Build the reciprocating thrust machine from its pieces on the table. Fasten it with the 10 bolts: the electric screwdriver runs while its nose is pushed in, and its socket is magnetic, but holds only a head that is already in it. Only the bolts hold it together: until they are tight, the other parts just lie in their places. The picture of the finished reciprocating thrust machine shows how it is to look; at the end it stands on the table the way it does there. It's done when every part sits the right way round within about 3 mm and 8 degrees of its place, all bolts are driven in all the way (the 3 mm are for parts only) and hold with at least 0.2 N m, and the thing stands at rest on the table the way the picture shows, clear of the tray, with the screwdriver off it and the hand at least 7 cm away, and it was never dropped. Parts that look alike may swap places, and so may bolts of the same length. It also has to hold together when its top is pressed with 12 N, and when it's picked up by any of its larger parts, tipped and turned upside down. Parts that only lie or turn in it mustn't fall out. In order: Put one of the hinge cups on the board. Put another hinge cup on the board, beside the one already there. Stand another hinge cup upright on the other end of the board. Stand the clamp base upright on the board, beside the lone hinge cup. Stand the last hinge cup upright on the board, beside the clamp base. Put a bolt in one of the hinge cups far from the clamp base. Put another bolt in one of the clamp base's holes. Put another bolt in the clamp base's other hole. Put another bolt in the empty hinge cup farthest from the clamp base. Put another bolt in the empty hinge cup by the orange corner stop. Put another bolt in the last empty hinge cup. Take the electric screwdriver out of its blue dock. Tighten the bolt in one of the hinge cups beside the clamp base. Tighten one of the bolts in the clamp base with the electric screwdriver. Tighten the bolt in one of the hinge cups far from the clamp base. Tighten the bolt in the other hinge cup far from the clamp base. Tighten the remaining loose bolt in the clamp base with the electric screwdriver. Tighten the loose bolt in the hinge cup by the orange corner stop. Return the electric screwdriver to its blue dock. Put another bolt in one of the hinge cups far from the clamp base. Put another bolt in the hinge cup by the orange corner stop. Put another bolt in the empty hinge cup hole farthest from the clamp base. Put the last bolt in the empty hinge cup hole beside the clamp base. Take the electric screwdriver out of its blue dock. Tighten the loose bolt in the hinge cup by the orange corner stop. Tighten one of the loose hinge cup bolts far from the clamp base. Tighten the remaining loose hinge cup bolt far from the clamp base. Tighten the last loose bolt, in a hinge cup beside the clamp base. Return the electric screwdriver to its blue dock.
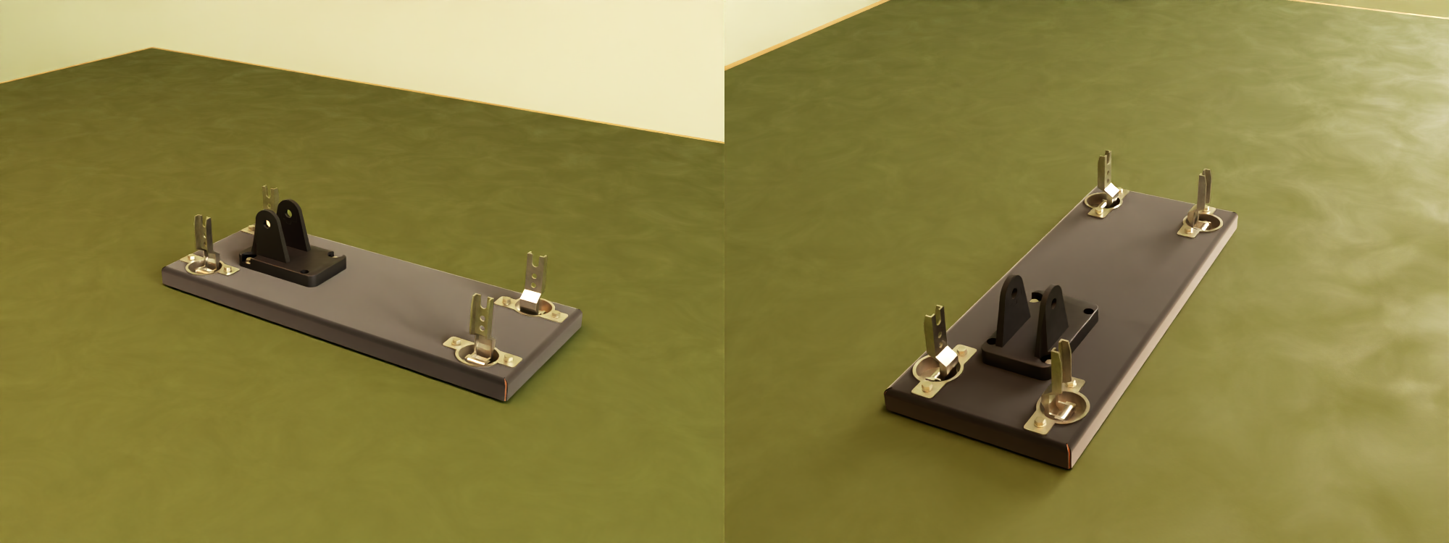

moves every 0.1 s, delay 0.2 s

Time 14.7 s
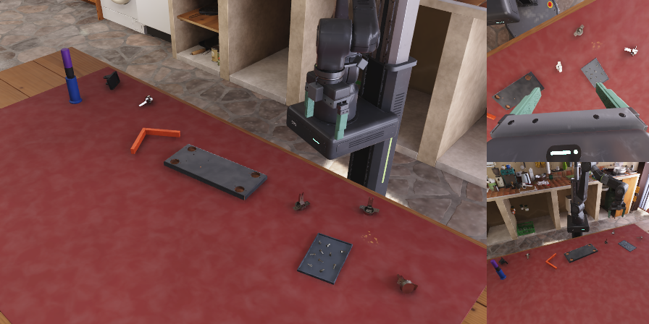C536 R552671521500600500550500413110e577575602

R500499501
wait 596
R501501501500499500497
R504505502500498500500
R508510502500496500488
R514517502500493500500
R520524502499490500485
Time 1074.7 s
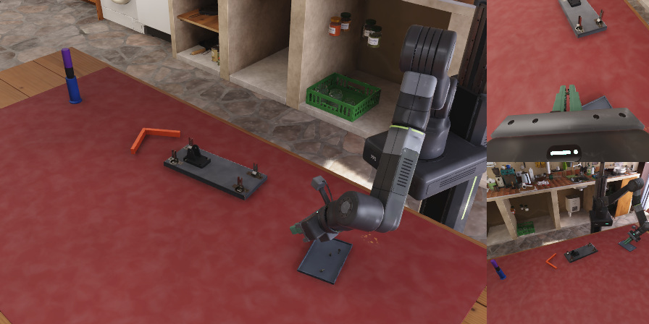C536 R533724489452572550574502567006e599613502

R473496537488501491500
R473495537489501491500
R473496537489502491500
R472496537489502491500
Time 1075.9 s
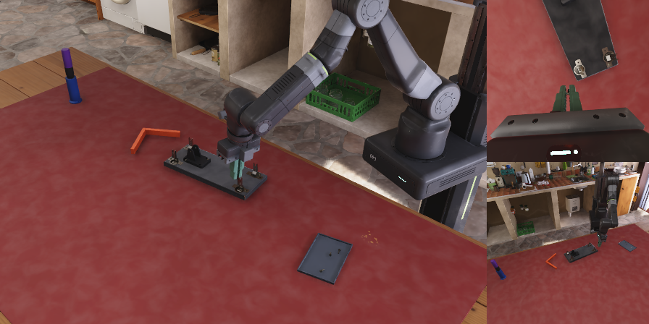C536 R496720537493600506580502560006e571601546

R490513514496501496500
R495517508498500498500
R499518504
R501516501
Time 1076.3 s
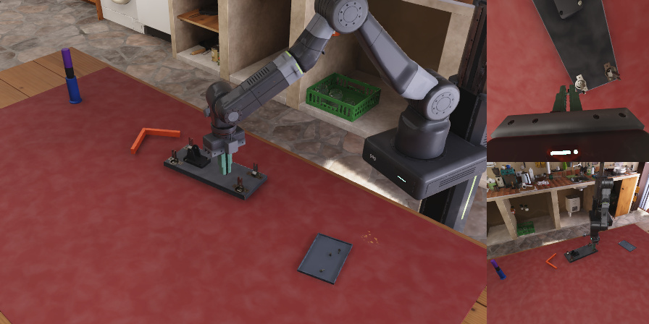C536 R490725545501600498581500559006e562607553

R501511500
R501507500
hold
hold
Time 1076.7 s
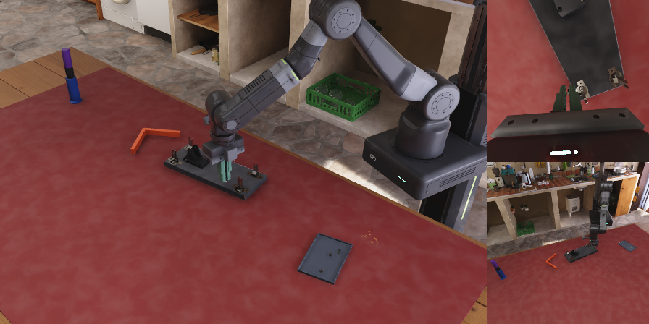C536 R490731546502600497581500559006e558611553

hold
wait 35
R504500502
R507502504
R511504506
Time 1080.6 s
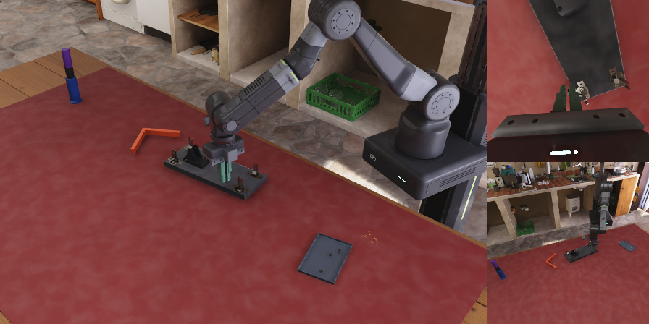C536 R490731546502600497581500559006e558611553

R514506508
R513507508
R510508506
R505507503
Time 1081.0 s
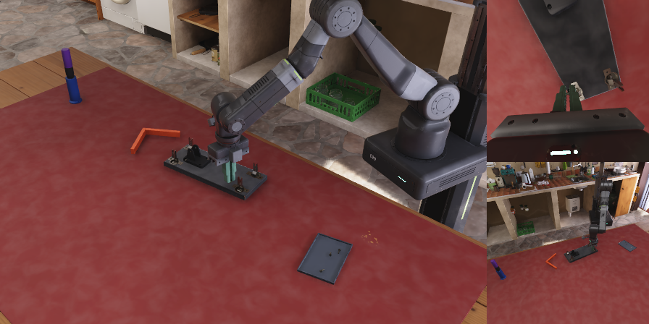C536 R494734549501600497581500559006e559609554

R502505502
R501503501
R501502500
hold
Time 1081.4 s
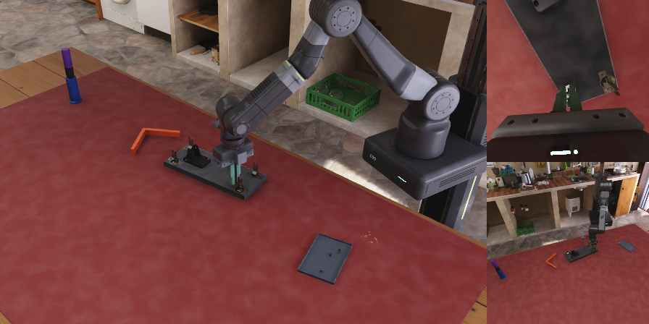C536 R496737550502600497581500559006e559610554

R500501500
hold
R501500499
R502500499
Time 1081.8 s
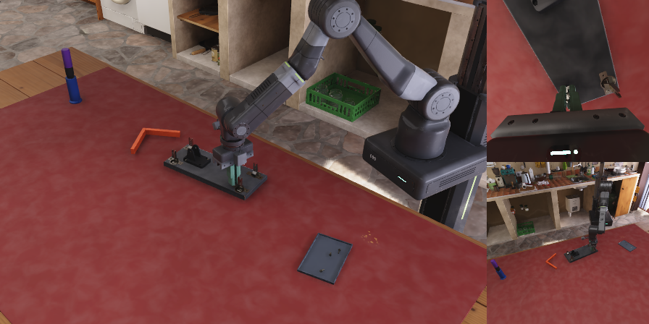C536 R496738550502600497581500559006e558611554

R502500499
R502499499
hold
R502499499497500497500
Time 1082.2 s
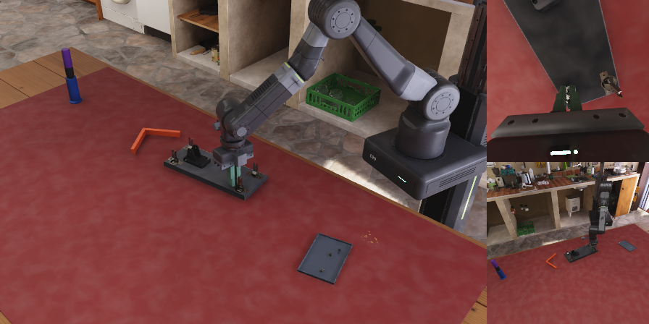C536 R496738550501600497581500559006e558611554

R502500499493500494500
R501501500490500493500
R501501501489500492500
R501501501489500492500
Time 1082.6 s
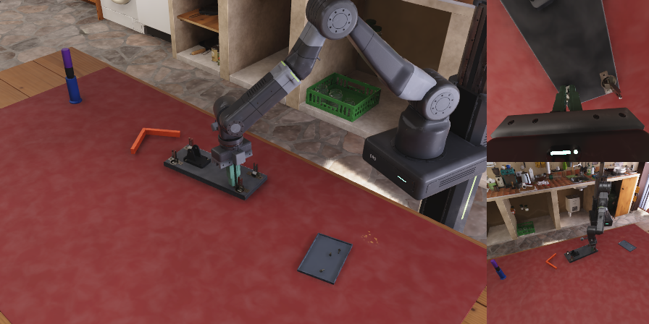C536 R496738550507599491581500559006e557612555

R501501501490500493500
R501501500493500495500
R501501500495500497500
R500500500
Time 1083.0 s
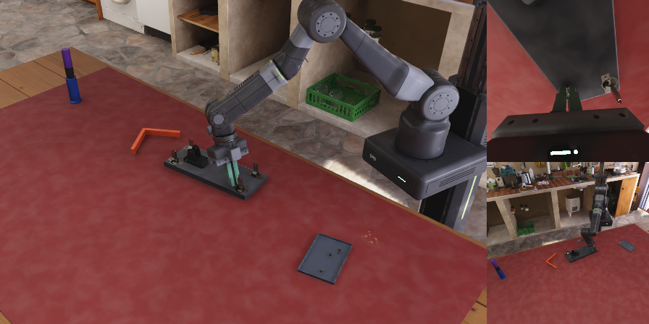C536 R496739550518595475581500559006e551617562

hold
hold
R501500500
hold
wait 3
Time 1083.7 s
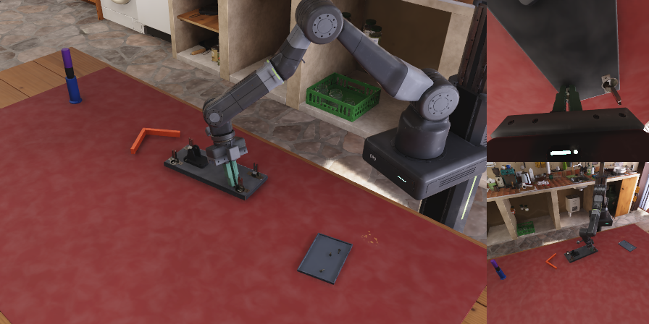C536 R496739550520594472581500559006e551617563

hold
R501499500
R501498500500500500514
R501498500500500500506
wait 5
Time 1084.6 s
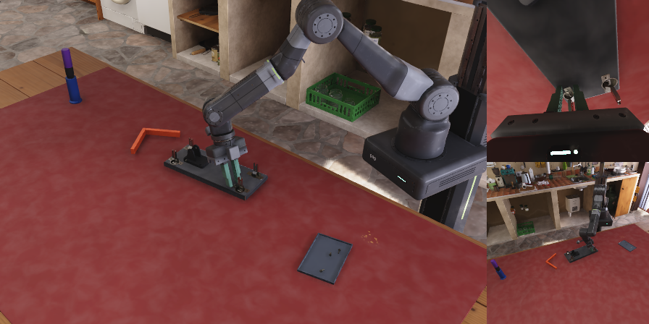C536 R496739550520594472581500559020e551617563

R501498500
R500495501
R500491502
R500487502
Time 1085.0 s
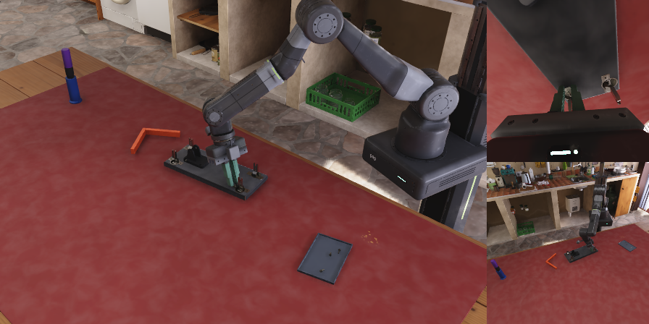C536 R496738550520594472581500559012e551617563

R499481502
R498479503
R499482502
R500488501
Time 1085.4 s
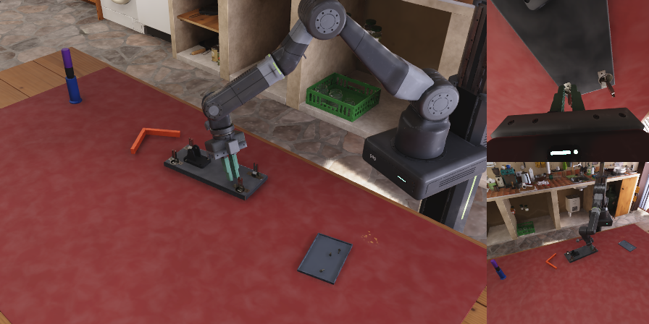C536 R495733551520594472581500559012e553614564

hold
hold
R501499500
hold
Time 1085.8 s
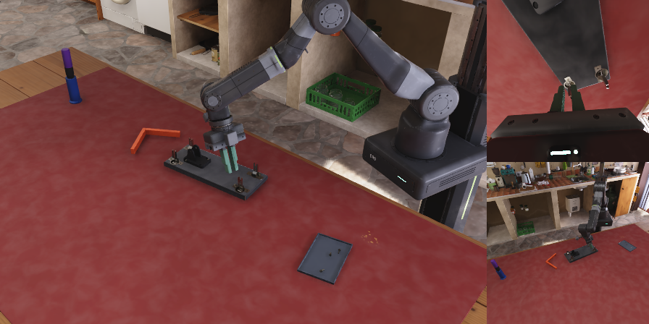C536 R495728552520594472581500559012e555612564

hold
hold
hold
hold
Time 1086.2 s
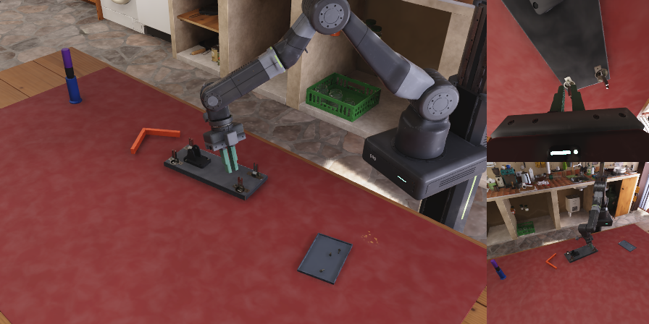C536 R495728552520594472581500559012e555612564

hold
hold
hold
hold
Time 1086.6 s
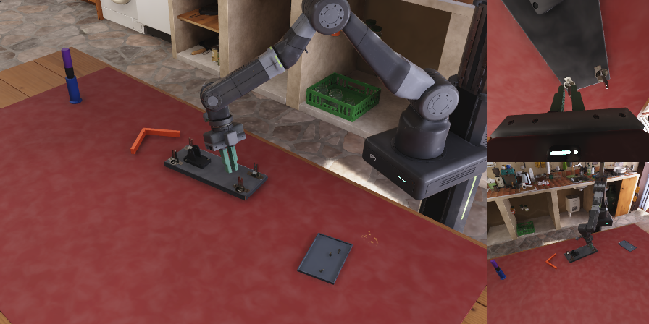C536 R495728552520594472581500559012e555612564

hold
hold
hold
hold
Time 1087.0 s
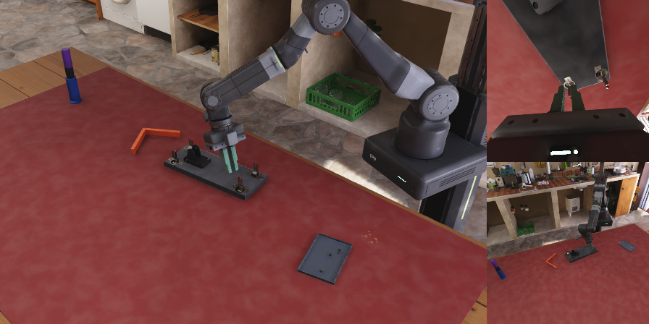C536 R495728552520594472581500559012e555612564

hold
hold
hold
hold
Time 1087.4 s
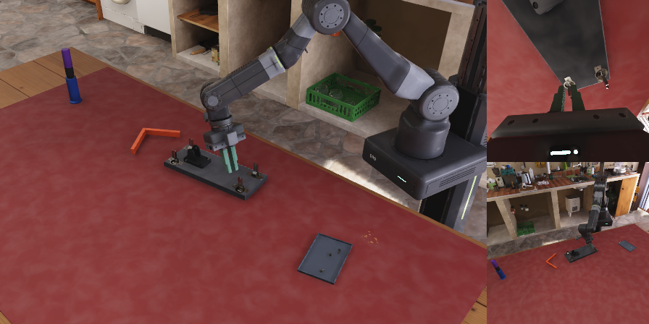C536 R495728552520594472581500559012e555612564

hold
hold
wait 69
R503499499500502500500
R504498498500505499500
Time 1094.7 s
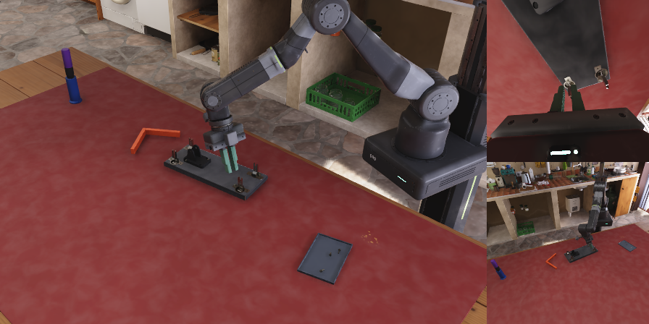C536 R495728552520594472581500559012e555612564

R507496495501510498500
R510495492501515498500
R514495489500520497500
R517495487500524496500
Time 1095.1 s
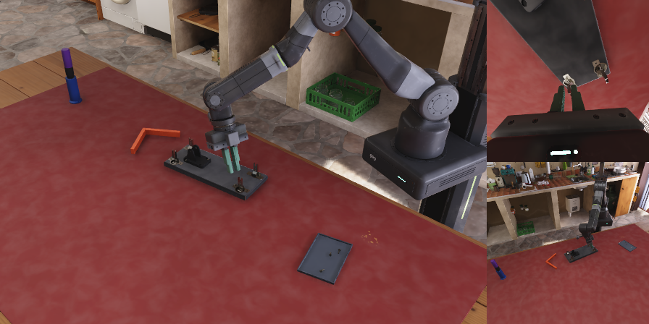C536 R497727550518594471587498549012e556611564

R518494486500527495500
R519493486500528494500
R519493486499528493500
R519493486498528493500
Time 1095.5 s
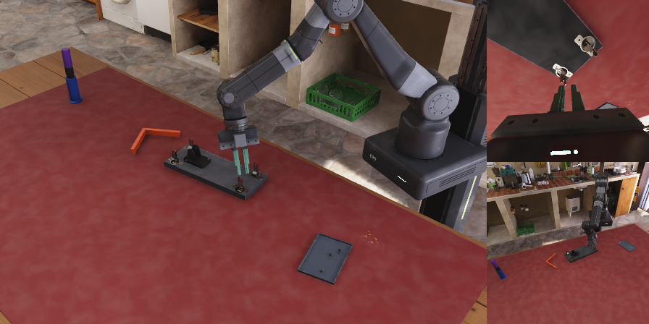C536 R505724544512593464599490508012e563603563

R519494486498528493500
R519494486497527492500
R519494486497527491500
R518495487497527491500
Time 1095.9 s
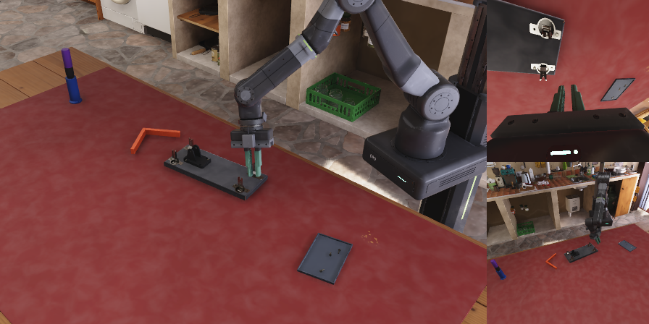C536 R512722538506591459594481471012e568598563

R518495487496527491500
R519495486495526490500
R519496486495526489500
R519497486495526489500
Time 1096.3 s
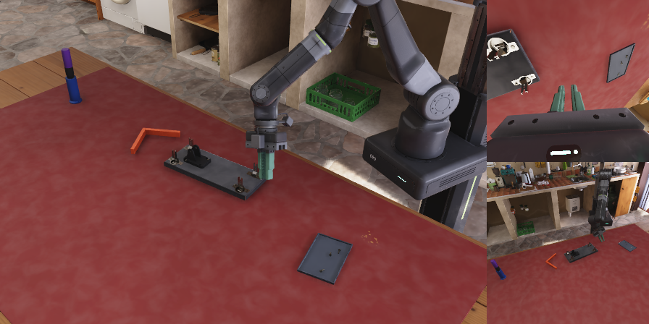C536 R519720532499588452570466437012e575593562

R519497487494526489500
R519498487494525489500
R519499487493525488500
R519499486493525487500
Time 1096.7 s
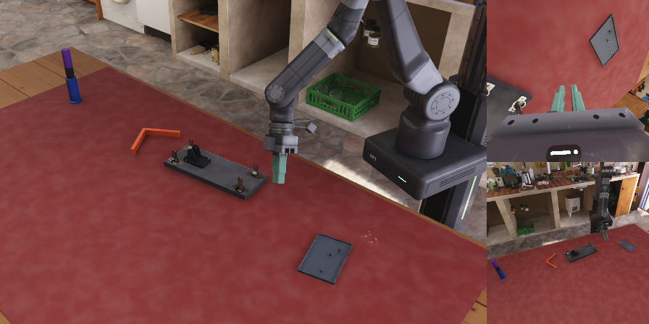C536 R529719525493584446529450419012e581589561

R519499487492524487500
R519500487492524487500
R519501487492524486500
R519501486491523486500
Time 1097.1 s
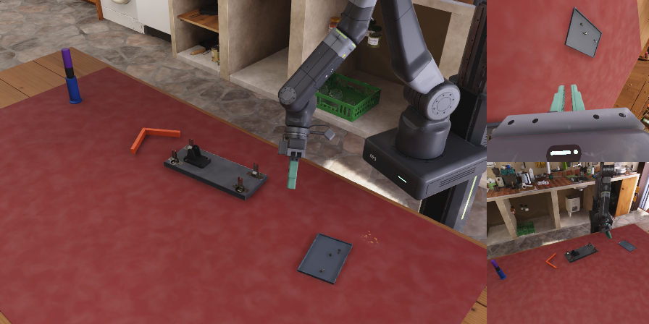C536 R537719519487579440486439422012e584587560

R519501486490523486500
R519502487490522485500
R519503487490522484500
R518503487489522484500
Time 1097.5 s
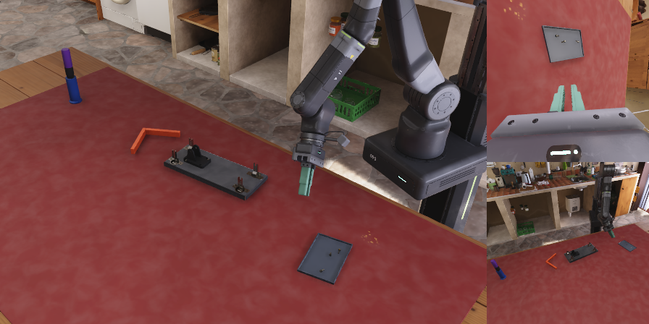C536 R544720514482574436452436440012e585587559

R519503487489521484500
R519504487488520484500
R519504486488520484500
R518504487488520483500
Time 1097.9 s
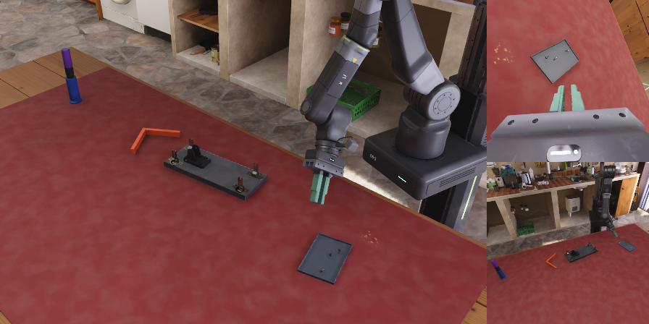C536 R552722508477568431421445472012e583589557

R519504487487519483500
R519505487487519483500
R518506487487518483500
R518507488487516483500
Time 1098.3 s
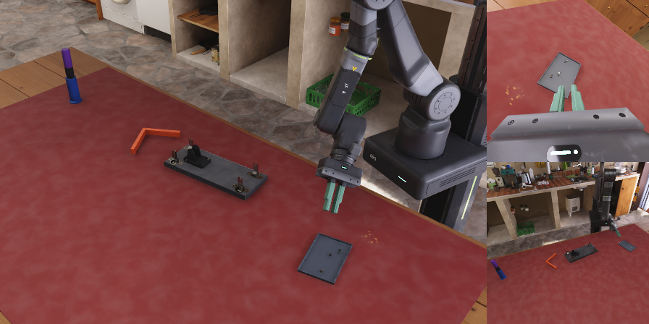C536 R560724501472562427406466507012e577593554

R516510490488514485500
R513513492490511488500
R509515495493507492500
R505516497496504496500
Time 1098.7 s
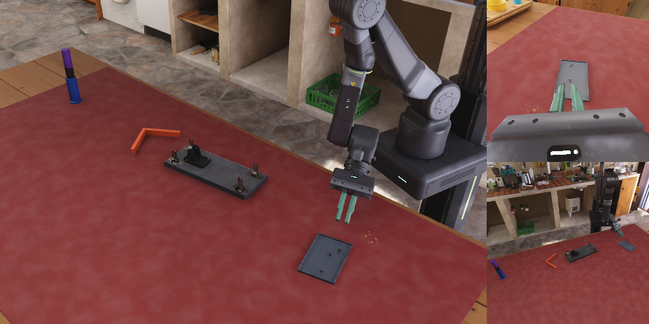C536 R567729496467555423407495536012e567605545

R503513499498501498500
R502509500
R501505501500500500500
hold
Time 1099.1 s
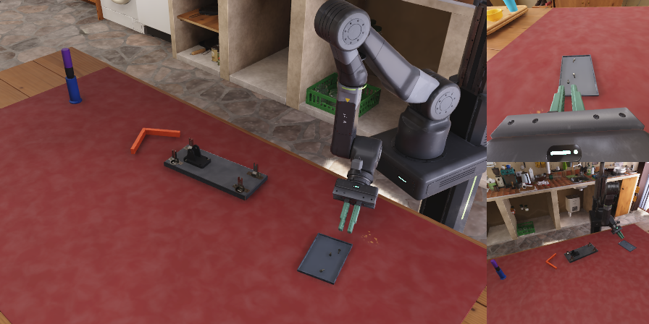C536 R568735495467553422408501539012e561613541

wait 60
R500500499
R499501496500499500500
R498502492500498500500
R496504489500497500500
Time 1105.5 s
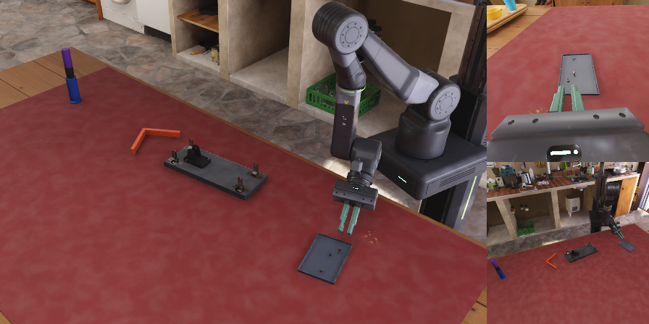C536 R568736495467553422408500539012e560615540

R494505488500496500500
R495505488500497500500
R496505489500498500500
R498505492
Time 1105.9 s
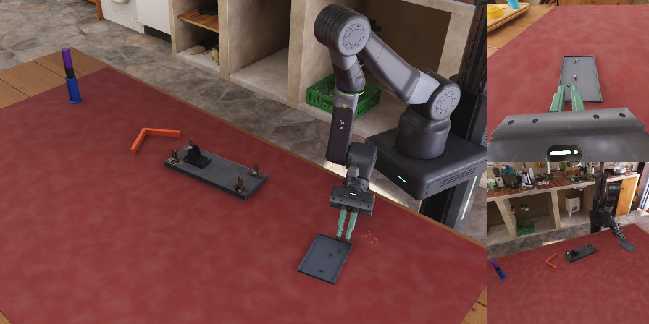C536 R566738490471553421406500534012e561615537

R499505494
R499504495
R499503496
R499502498
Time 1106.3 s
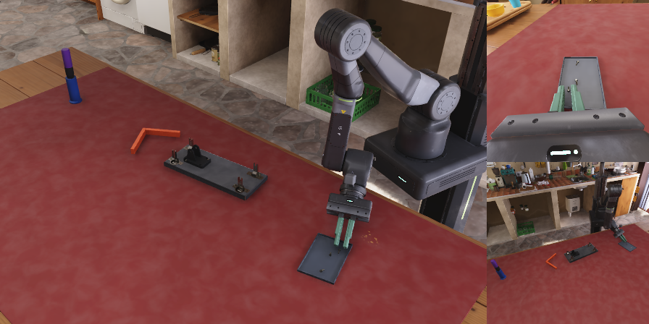C536 R565740486472553420406501533012e561617535

R499501499
hold
R501501500
hold
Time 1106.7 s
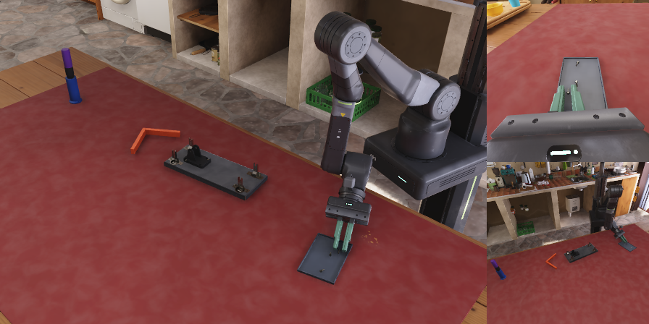C536 R564741485472553420406501533012e561618534

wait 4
R501501501500500500488
hold
hold
hold
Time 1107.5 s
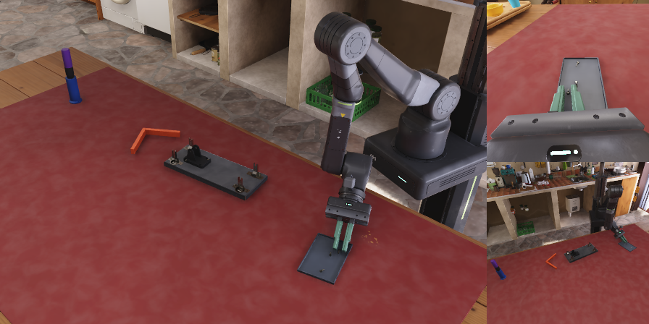C536 R564741485472553420406500533012e560618534

hold
hold
hold
R501499501
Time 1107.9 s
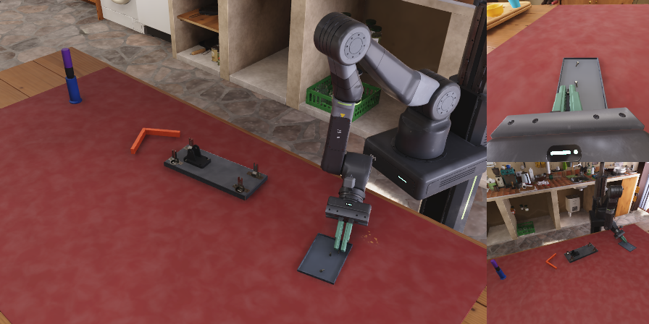C536 R564741485472553420406500533006e560619534

R501497502
R502493505
R504489508
R504488509
R503491508
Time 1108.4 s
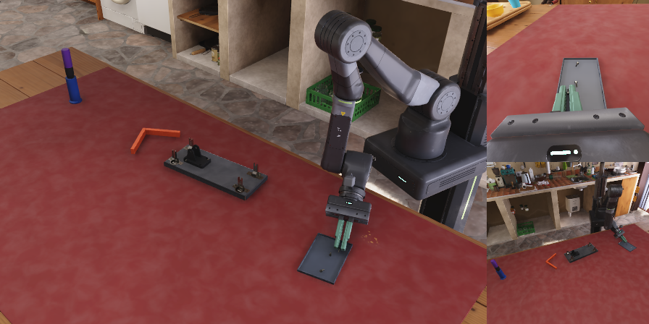C536 R564740486472553420406500533006e561617535

R502495505
hold
hold
hold
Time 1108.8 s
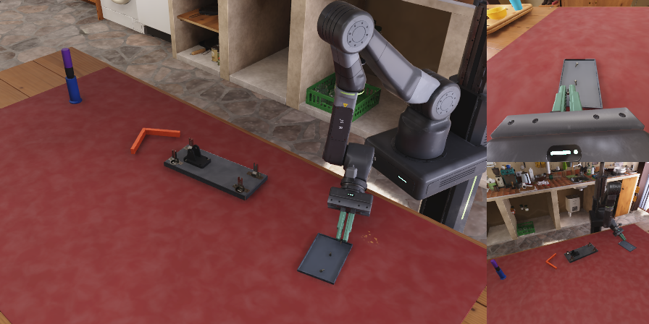C536 R565736489472553420406500533006e562613538

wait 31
R501498501
R501495501
R501492501
R499487501501499500500
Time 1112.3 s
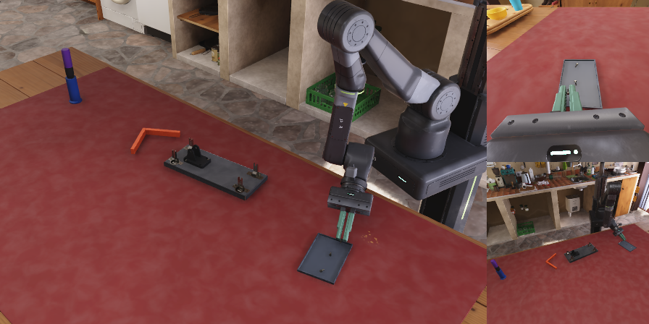C536 R565735489472553420406500533006e563612539

R496482503502499500500
R490480508504499501500
R483482513506499502500
R475487519510498502500
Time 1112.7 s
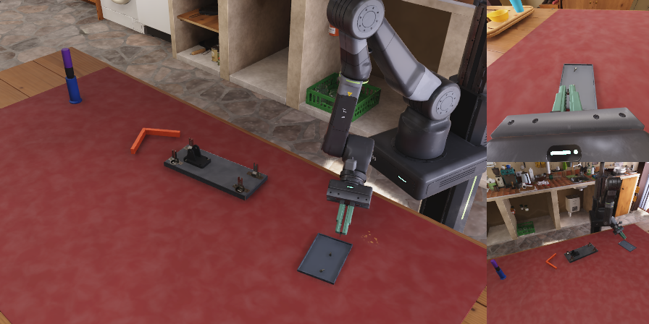C536 R564730490473555421405500532006e568606541

R469492525513497502500
R464496529515497502500
R461498530516497503500
R459499531516497503500
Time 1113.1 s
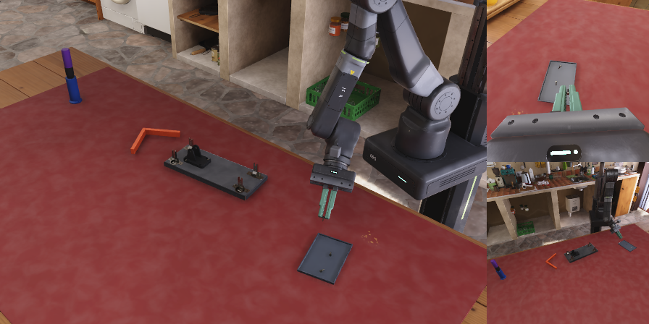C536 R552725499474565429404492528006e578594551

R458500531516496502500
R458499531516496502500
R459498532517496502500
R459498532517496502500
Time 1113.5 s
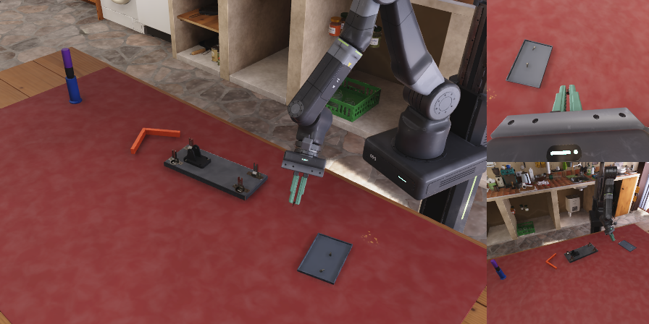C536 R534724513476579444403484519006e582590554

R459499531516495502500
R460500531516495501500
R461500532516495500500
R461499532516495500500
